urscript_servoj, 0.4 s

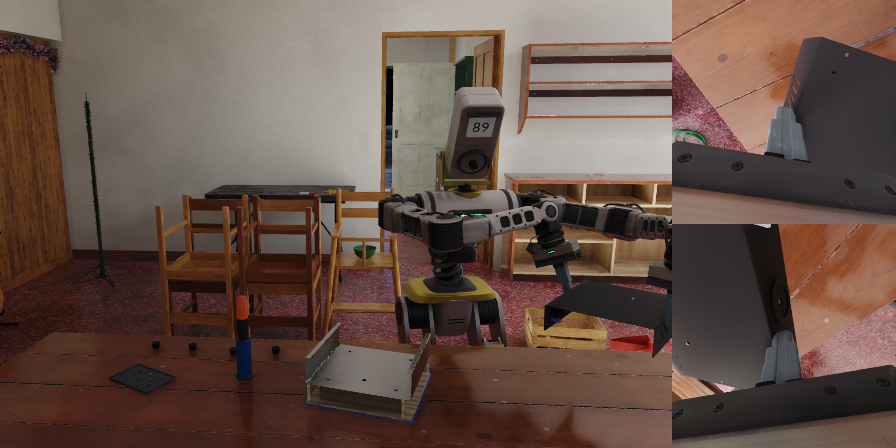R joints 90 -9 -84 96 -109 85 154, 346 179 221, 28 26 -92, -70 -60 -38, 0. L joints 91 26 -74 40 -99 102 -35, 600 274 227, -4 -5 -100, -76 -64 6, 0. Torso joints 386. Base. Camera 1674 -621 702, -97 13 -21, 14 99 -1
servoj([1.5782, -0.1519, -1.4652, 1.6806, -1.9030, 1.4905, 2.6859]) # right
rq_move(255) # right
servoj([1.5796, 0.4454, -1.2960, 0.7042, -1.7224, 1.7801, -0.6150]) # left
rq_move(255) # left
set_torso([0.386])
set_base([0.000, 0.000, 0.0000])

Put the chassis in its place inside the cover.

servoj([1.5826, -0.1110, -1.4695, 1.7037, -1.9439, 1.4893, 2.7175]) # right
servoj([1.5865, 0.3766, -1.3009, 0.6413, -1.7108, 1.7984, -0.6422]) # left
set_base([-0.007, 0.001, -0.2370])
